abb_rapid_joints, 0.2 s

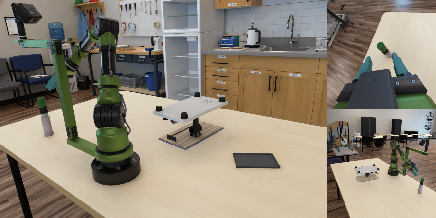R joints -36 24 38 94 18 58 -81, 69 501 1003, -49 51 -70, 84 50 -21, 59. Camera -481 -666 1258, 71 63 -32, 65 -76 -6
MoveAbsJ [-36.3,24.2,38.3,93.9,17.6,58.3,-80.7], vmax, fine, tool0;
g_MoveTo 59.4;

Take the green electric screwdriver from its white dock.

MoveAbsJ [-43.7,29.5,37.7,87.2,7.8,58.5,-82.8], vmax, fine, tool0;
g_MoveTo 56.4;
